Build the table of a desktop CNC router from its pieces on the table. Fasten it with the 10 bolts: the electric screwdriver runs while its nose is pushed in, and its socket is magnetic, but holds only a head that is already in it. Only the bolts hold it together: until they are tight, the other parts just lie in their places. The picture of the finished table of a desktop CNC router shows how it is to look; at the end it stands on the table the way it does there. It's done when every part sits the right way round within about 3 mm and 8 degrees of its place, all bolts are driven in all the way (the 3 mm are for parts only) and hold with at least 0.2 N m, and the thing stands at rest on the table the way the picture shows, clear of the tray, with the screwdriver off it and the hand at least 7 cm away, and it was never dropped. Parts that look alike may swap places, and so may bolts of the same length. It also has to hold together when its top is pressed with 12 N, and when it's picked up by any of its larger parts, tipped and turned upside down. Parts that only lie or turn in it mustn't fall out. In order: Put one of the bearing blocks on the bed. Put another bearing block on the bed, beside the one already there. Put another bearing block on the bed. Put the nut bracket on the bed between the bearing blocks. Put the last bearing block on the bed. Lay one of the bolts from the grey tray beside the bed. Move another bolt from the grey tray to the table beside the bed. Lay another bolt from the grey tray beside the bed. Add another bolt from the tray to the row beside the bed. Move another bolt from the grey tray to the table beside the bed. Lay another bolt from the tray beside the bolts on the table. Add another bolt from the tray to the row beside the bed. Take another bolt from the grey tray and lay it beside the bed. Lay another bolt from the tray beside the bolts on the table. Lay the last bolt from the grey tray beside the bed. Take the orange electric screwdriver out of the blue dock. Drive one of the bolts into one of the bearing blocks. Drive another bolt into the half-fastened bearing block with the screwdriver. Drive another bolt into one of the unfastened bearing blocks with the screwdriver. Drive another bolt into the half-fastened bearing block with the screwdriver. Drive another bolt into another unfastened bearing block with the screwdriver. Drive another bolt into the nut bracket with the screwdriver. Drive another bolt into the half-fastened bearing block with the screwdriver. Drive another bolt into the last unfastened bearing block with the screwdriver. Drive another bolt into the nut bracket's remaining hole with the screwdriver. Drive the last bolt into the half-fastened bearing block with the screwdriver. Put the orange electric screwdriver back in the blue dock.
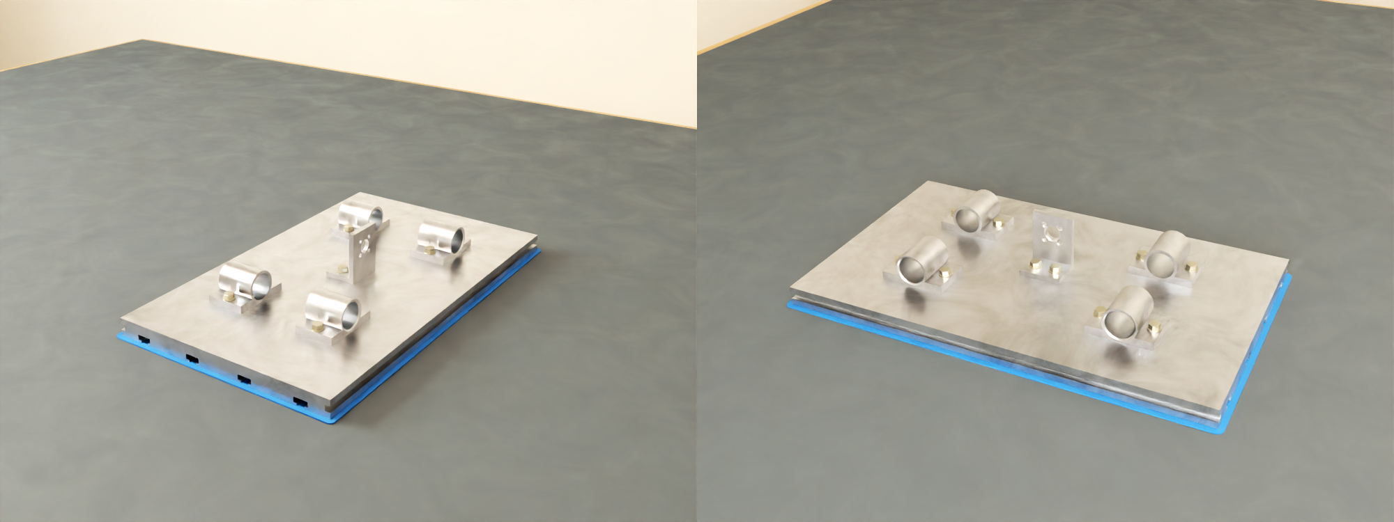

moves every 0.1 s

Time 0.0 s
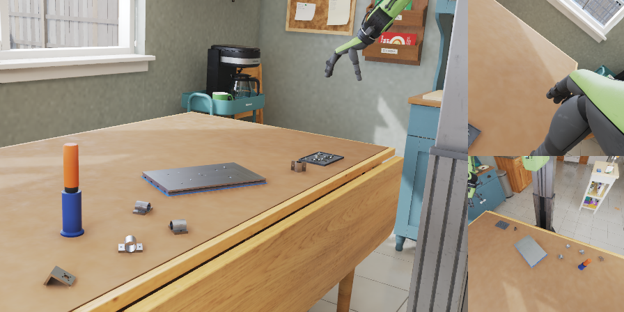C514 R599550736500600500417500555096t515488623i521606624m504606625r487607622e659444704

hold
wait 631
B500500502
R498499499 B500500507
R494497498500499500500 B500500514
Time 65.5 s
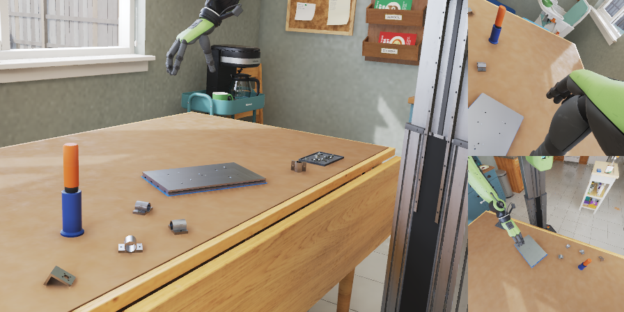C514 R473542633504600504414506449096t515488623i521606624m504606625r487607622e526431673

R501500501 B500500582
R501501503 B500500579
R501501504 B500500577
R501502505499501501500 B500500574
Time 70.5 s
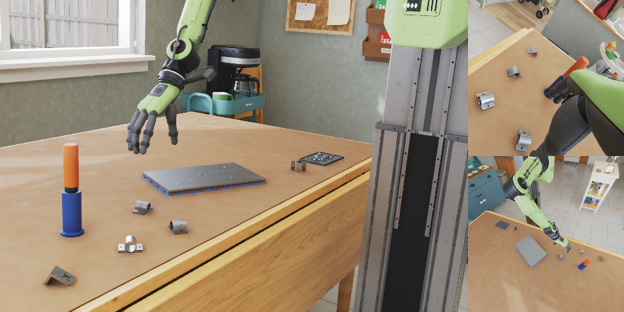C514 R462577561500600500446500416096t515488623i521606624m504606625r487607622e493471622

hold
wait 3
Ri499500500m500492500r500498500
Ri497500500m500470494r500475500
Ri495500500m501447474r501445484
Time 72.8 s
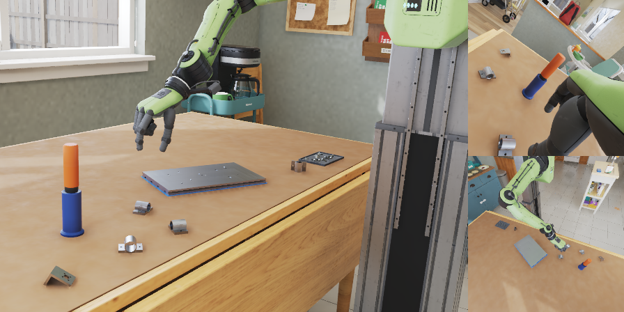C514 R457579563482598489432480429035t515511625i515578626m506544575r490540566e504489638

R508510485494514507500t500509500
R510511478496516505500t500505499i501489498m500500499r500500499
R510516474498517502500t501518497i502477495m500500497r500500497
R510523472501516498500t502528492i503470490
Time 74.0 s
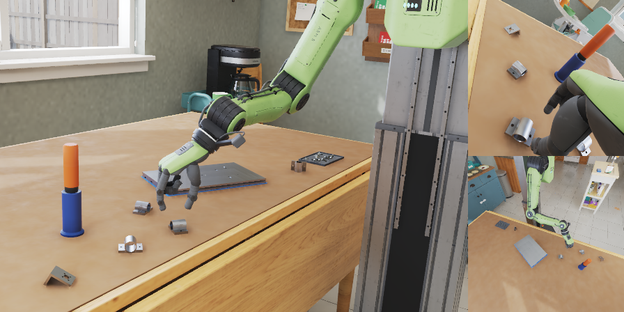C514 R476604535496600500408496460026t515518624i515575626m506543574r490540566e539550609

R510507487501500496500
hold
hold
hold
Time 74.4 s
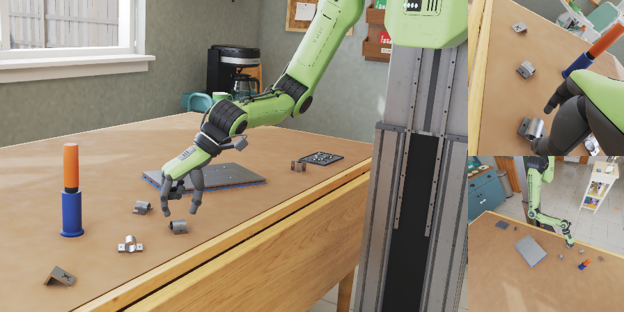C514 R478606533498600501408499460026t515518624i515575626m506543574r490540566e541551605

hold
hold
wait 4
R500502500
R499506500500499500500
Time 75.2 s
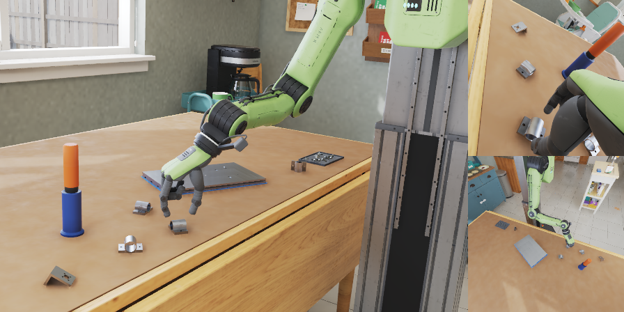C514 R477606533498600501408499460026t515518624i515575626m506543574r490540566e541551605

R498510500
R498512500
R498512500
R499510500500499500500
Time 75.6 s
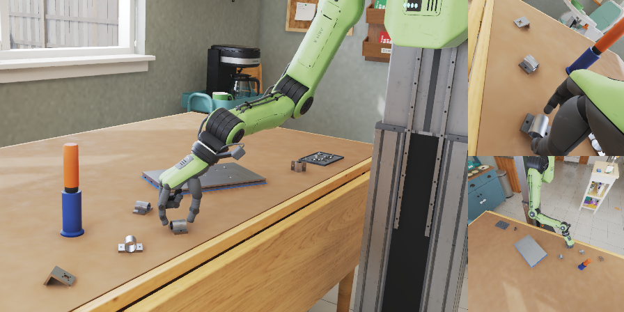C514 R476611533499600501409499459026t515518624i515575626m506543574r490540566e541551603

R500508500
R500506500
R499504500
R499503500
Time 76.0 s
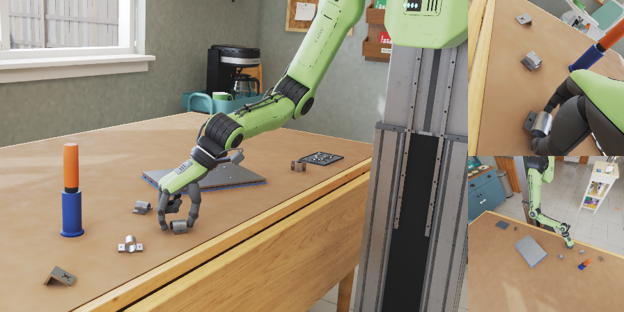C514 R476614533499600501409499459026t515518624i515575626m506543574r490540566e541552603

R500503500500500500500
hold
hold
Rt500504500i500495499
Rt500505500
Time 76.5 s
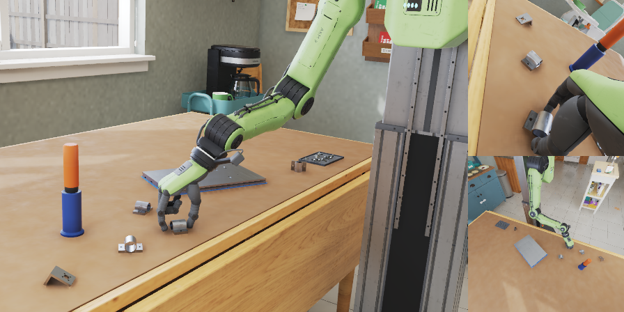C514 R476614533499600500409499458024t515519624i515573625m506543574r490540566e541552602

Ri500495500
Rt500505500i500497500
Ri500496500
Rt501505500i500495500
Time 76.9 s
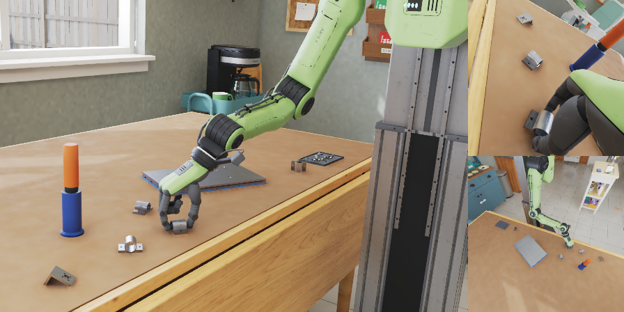C514 R477614533499600501409500458020t514521625i515569625m506543574r490540566e541552602

Rt501506500
Ri500496500
Rt501507500i500495500
Rt501507499
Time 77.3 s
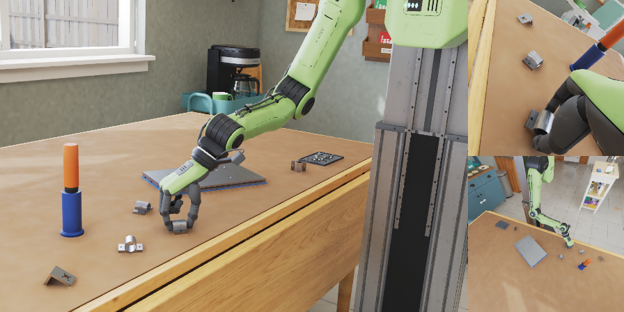C514 R477614533499600501409500458016t514522625i515564626m506543574r490540566e542552602

Rt501508499i500495500
Rt501508499i500494500
hold
Rt500499500i501494500
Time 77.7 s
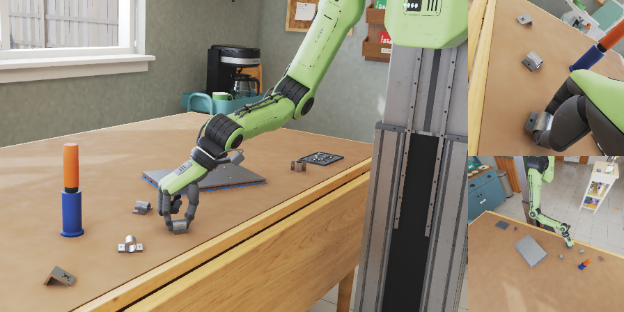C514 R476614532499600500409499458008t515529624i515560626m506543574r490540566e541552602

R500498502500501500500t500501500i501496499
R499494504501502500500t500507498i501491497m500500499r500500499
R496489505501503500500t502514496i502488495m500500497r500500497
R494487507501506500500t502517495i502487495
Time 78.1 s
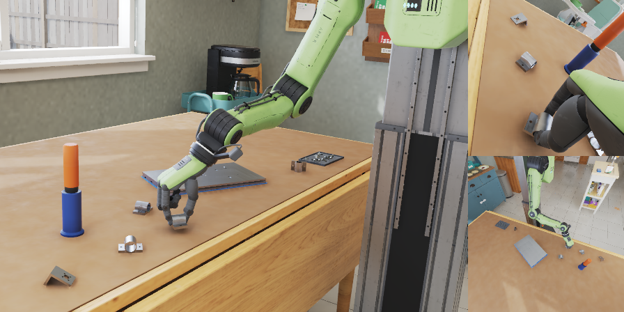C514 R475611534499600501408500462006t515530624i516558625m506544573r490540564e540551604

R491487510501509499500t501515496m500500497r500500497
R489488513502510499500t501513497i502486495m500500497r500500497
R488488516502512498500m500500497
R486487519503514499500m500500497r500500497
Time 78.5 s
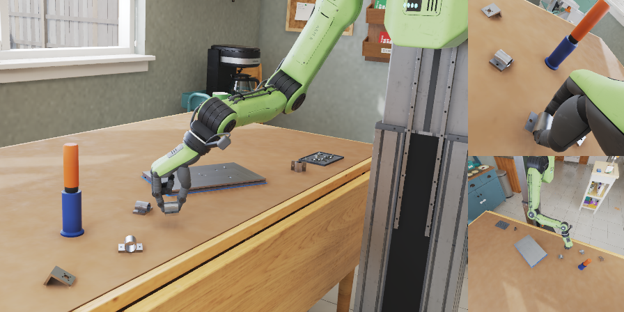C514 R471606539501600503403502475006t515530624i516558625m506544570r490540561e536549605

R485485520503515499500m500500497r500501497
R484483521502516500500m500500497
R485482521502517500500m500500497r500501498
R486483520502516501500m500500497r500501498
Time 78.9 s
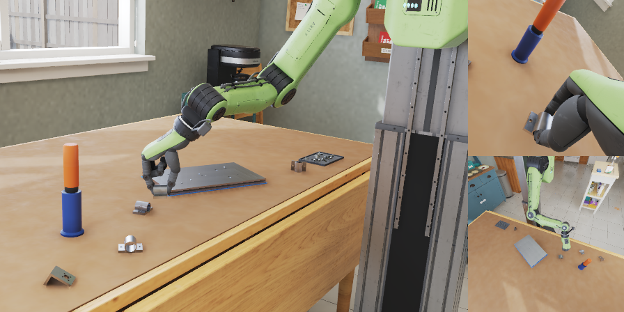C514 R464599549503600506400503502006t515530624i516558625m506544566r490541558e530546607

R488484518502514501500m500500497
R490485516502513501500m500501498r500501499
R491486514502511501500m500501498r500501499
R492487512501510502500
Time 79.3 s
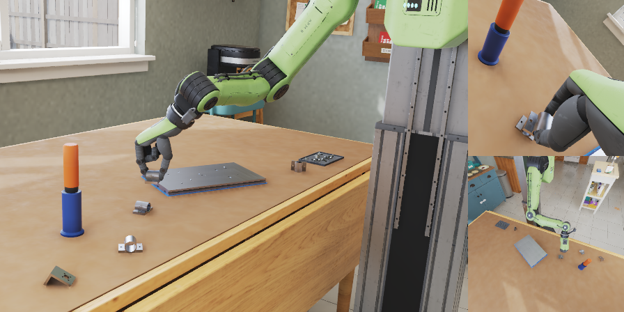C514 R459593555502600508402501520006t515530624i516558625m506545563r490543556e526542608

R494488511501509502500
R496490510501507501500
R497494507501505501500
hold
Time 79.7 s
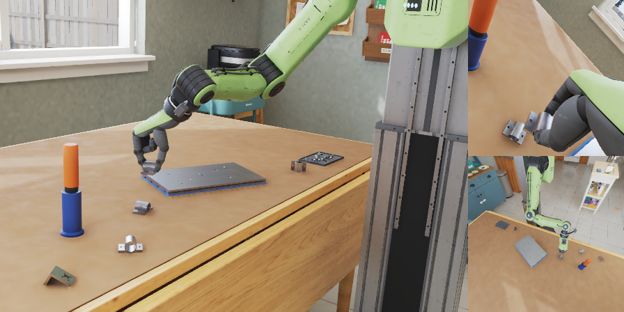C514 R457589558501600508404499529006t515530624i516558625m506545562r490543556e524541609

hold
hold
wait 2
B496500500
B484500500
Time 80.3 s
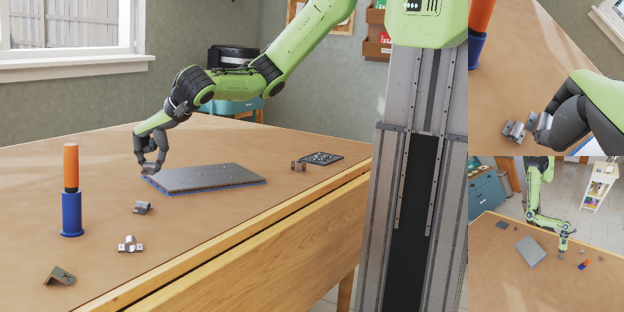C514 R458589559501600509404499529006t515530624i516558625m506545562r490543556e524540609

B469500500
B456500500
R503497503 B447500500
B442500500
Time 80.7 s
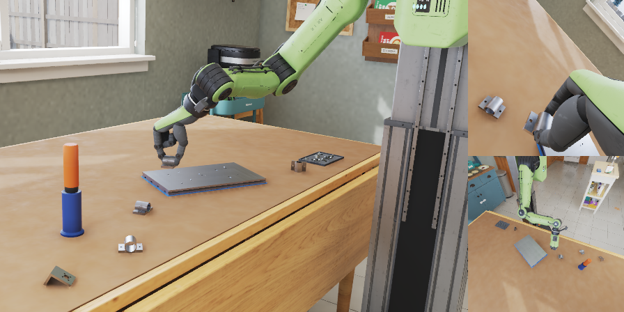C514 R469589576501600508404499529006t515530624i516558625m506545562r490543556e533540624

B442500500
B447500500
B457500500
B470500500
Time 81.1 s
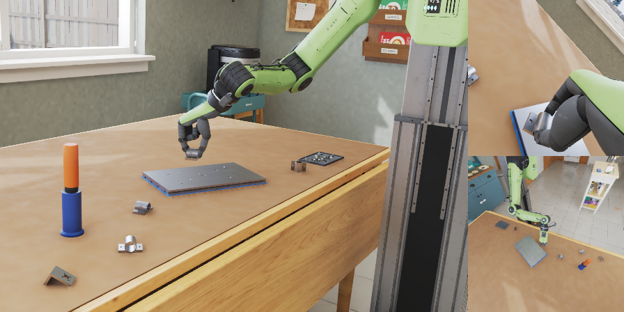C514 R481589594501600508404499529006t515530624i516558625m506545562r490543556e545540643

B484500501
hold
hold
hold
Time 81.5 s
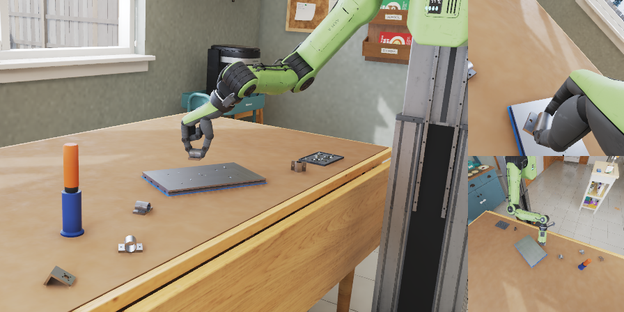C514 R481589595501600508404499529006t515530624i516558625m506545562r490543556e548540646

hold
hold
R500500501
R500500500
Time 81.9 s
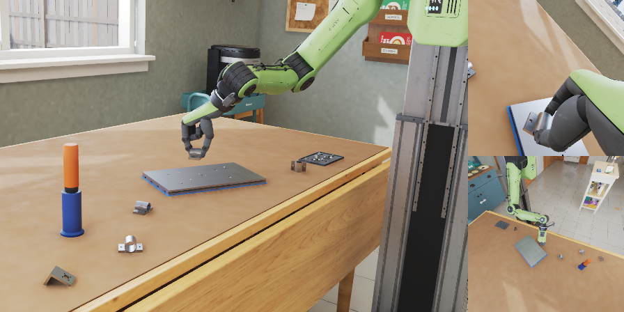C514 R481589595501600508404499529006t515530624i516558625m506545562r490543556e547540646

hold
hold
hold
hold
hold
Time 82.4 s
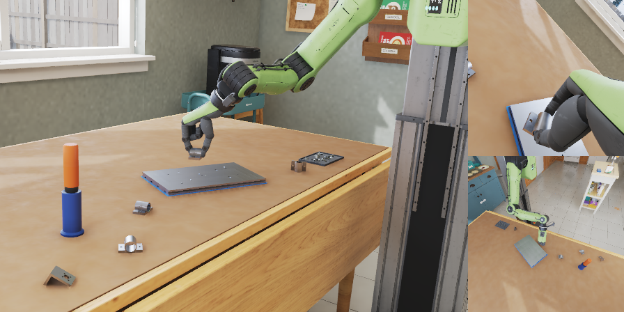C514 R481589595501600509404499529006t515530624i516558625m506545562r490543556e547540646

hold
R498502503500503500500
R494505507499506500500
R491508511499508501500
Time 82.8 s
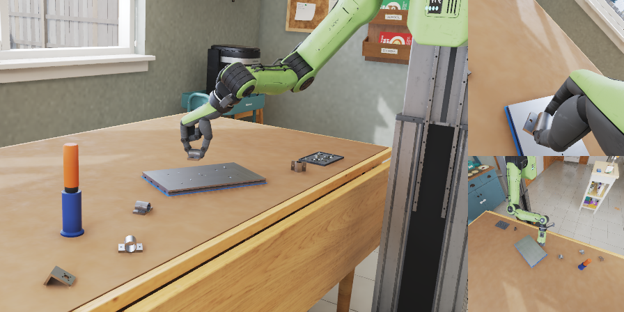C514 R480590597502600508406499533006t515530624i516558625m506545562r490543556e547540646

R490509514499510501500
R489511517499513501500
R488513519499515501500
R487515522499516501500
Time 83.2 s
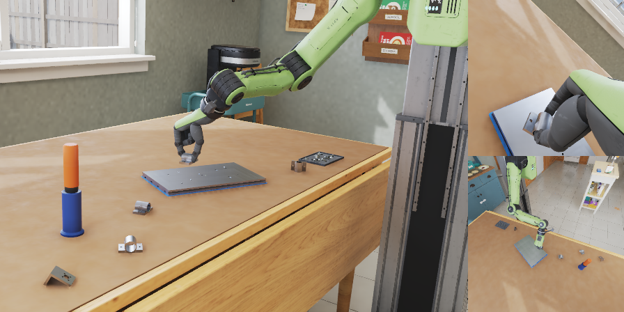C514 R475595603502600506413498550006t515530624i516558625m506545562r490543556e545539644

R487515525499517502500
R488514527499517503500
R490512527500516503500
R492510525500515502500t500513496
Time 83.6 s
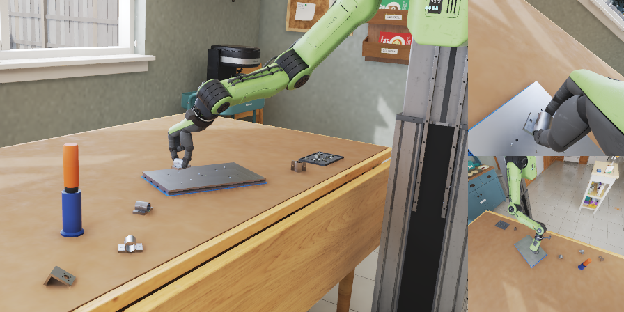C514 R470601613500600504427497568006t515530624i516558625m506545562r490543556e543538642

R493509522500514502500
R495508520500512502500
R496506518500510502500
R498504515500509502500
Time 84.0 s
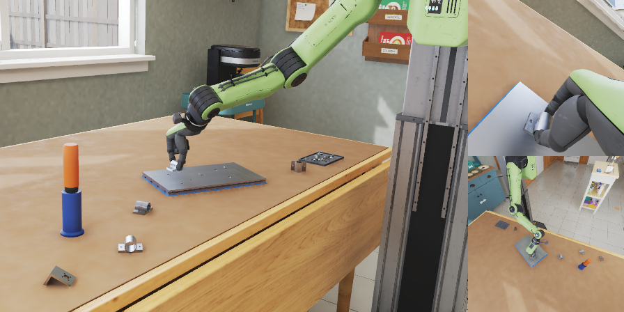C514 R467605621498600504441496581006t515531624i516558625m506545562r490543556e541537640

R499503513500507502500
R499502508501504501500
R500500503
hold
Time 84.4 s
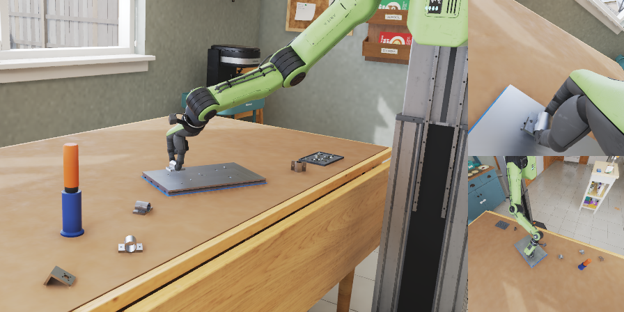C514 R466607626497600505449494586006t515531624i516558625m506545562r490543556e541537640

Rt501513497
hold
R500500500
Rt501513496
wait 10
R500500500500501500500
R498502500499502500500
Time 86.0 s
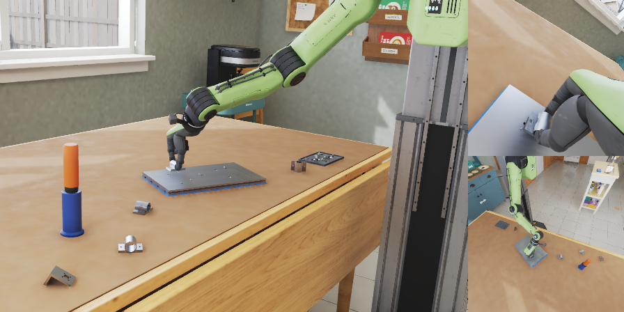C514 R466607626497600505449494586006t515531624i516558626m506545562r490543556e541537640

R497504499499503499500
R497504499499503499500
R498504499t502513497
R499503500499500500500
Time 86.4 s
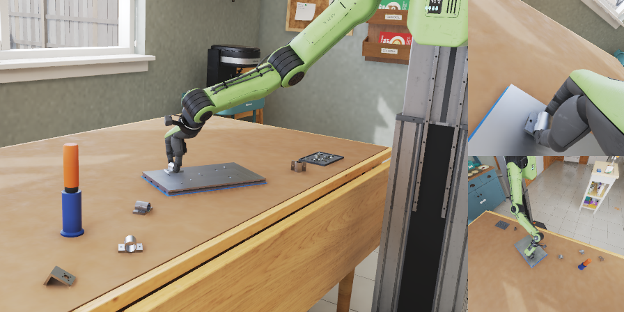C514 R465608626498600504452496588006t515531624i516558626m506545562r490543556e539536637

R500503501
R500502501t501513496
R500502500
R500502500
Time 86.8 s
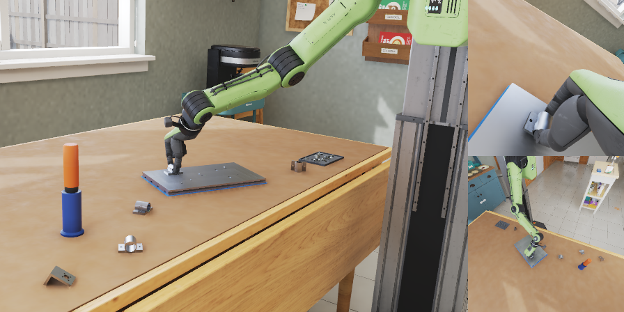C514 R464610626498600503452497587006t516531624i516558626m506545562r490543556e539536636

R500502500
hold
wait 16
R500501500
R500499500
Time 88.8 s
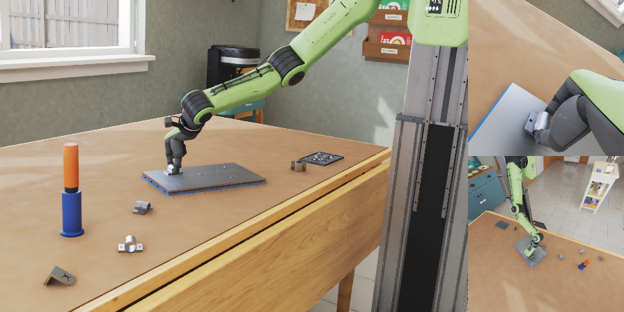C514 R464610626498600503452497587006t516531624i516558626m506545562r490543556e539536636

R500498500
R500496500
R500496500
hold
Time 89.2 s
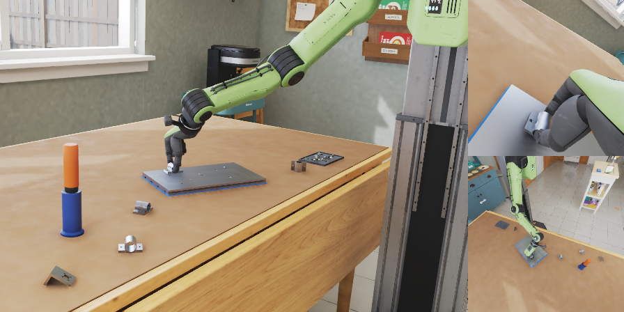C514 R464608626498600503452496587006t516531624i516558626m506545562r490543556e539536637

hold
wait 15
R501500500t500513497
R502501500500499499500
hold
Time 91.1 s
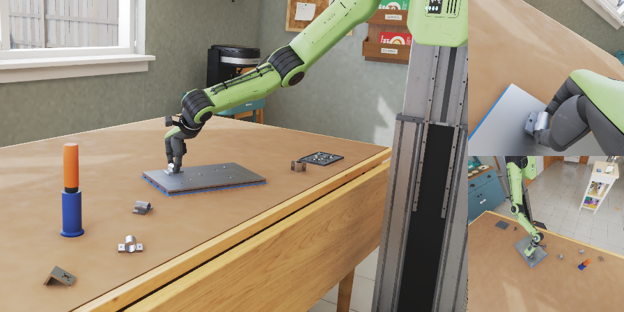C514 R465609626499600503451496587006t515531624i516558626m506545562r490543556e539536637

R501501500
R501502500
R501502500
R501502500
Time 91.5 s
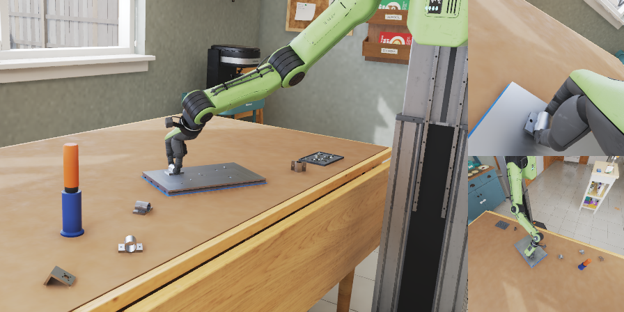C514 R465610626499600503451497587006t515531624i516559626m506545562r490543556e540536637

hold
R500501500
Rt501512496
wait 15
Rt501511497i502486495
Rt501505499i501494498
Rt500499500i500501500
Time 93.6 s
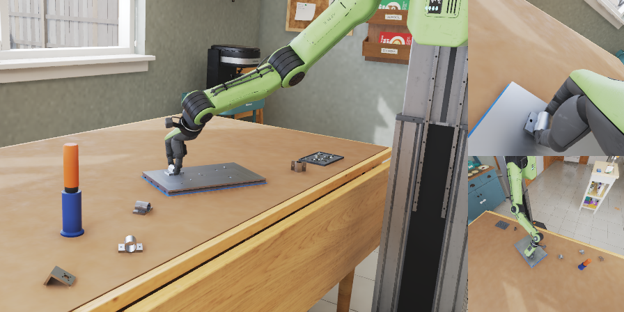C514 R465610626499600503451497587006t515531624i516559626m506545562r490543556e540536636

Rt500498500i500502500
Rt500496500i500503500
Rt500496500i499504500
R500500500t500490500i499513499m500500502r500499503
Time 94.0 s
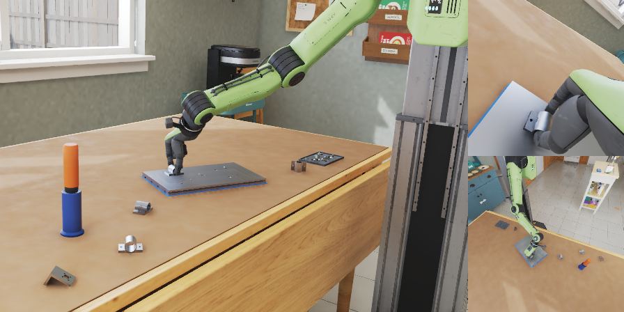C514 R465610626499600503451497587011t515527624i516562626m506545562r490543556e540536636

Rt500483500i499521499m500499507r500498506
Rt500484501i500519500m500499505r500498508
Rt500491500m500500506
Rt500497500m500500506r500499504
